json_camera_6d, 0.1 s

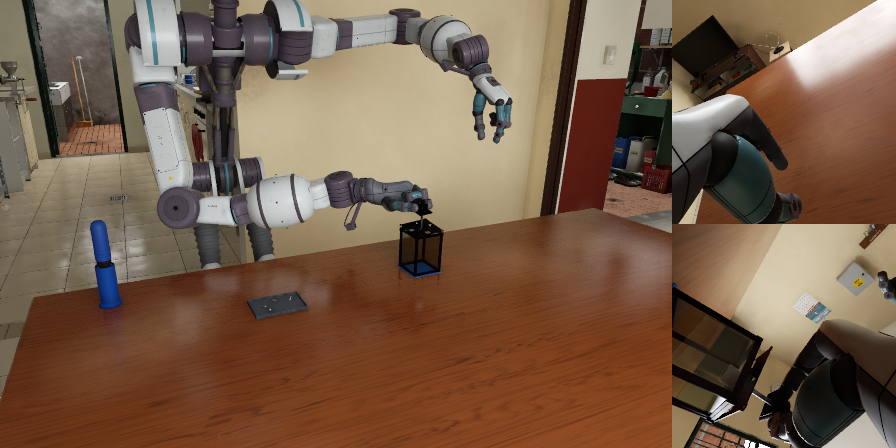R 205 -46 1211, 37 25 -89, 92 -23 32, 9, tips 22 36 153, 24 74 155, 9 56 79. L 435 -252 1418, 0 94 33, -55 -28 79, 19, tips 21 -31 153, 23 -85 155, 8 -54 93. Base. Camera 522, 0 -94 -33
{"right": {"position": [0.205, -0.046, 1.211], "rotation": [0.122, 0.943, 0.311, 0.920, -0.225, 0.322], "gripper": 0.009, "thumb": [0.022, 0.036, 0.153], "index": [0.024, 0.074, 0.155], "middle": [0.009, 0.056, 0.079]}, "left": {"position": [0.435, -0.252, 1.418], "rotation": [-0.836, 0.185, -0.517, -0.549, -0.276, 0.789], "gripper": 0.019, "thumb": [0.021, -0.031, 0.153], "index": [0.023, -0.085, 0.155], "middle": [0.008, -0.054, 0.093]}, "base": [0.000, 0.000, 0.000]}

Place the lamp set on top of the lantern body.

{"right": {"position": [0.205, -0.044, 1.213], "rotation": [0.112, 0.951, 0.289, 0.921, -0.209, 0.330], "gripper": 0.000, "thumb": [0.023, 0.048, 0.150], "index": [0.026, 0.060, 0.150], "middle": [0.009, 0.055, 0.078]}, "left": {"position": [0.435, -0.252, 1.417], "rotation": [-0.836, 0.185, -0.517, -0.549, -0.276, 0.789], "gripper": 0.018, "thumb": [0.022, -0.030, 0.153], "index": [0.023, -0.085, 0.155], "middle": [0.008, -0.055, 0.092]}, "base": [0.000, 0.000, 0.000]}
